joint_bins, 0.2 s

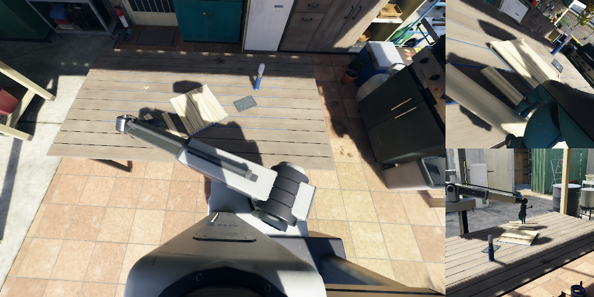R joints -64 76 282 -33 -92 117, 453 595 46, 0 1 -100, 65 -76 0, 32, tips 14 21 122, 24 65 123, 6 70 122, -8 29 63, -17 31 56. Torso joints 690. Base. Camera 9 175 884, 36 1 -93, 3 -100 0

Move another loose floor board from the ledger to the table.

128 125 130 128 131 130 46 128 128 128 128 128 128 128 128 128 128 128 128 128 128 128 128 128 128 128
